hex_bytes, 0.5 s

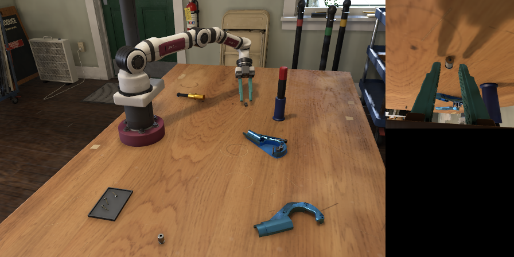R 205 552 1222, -2 79 -62, 100 -1 -5, 28. Camera 581, -2 49 87, 100 5 0

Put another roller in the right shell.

8407F5859800800800A7E
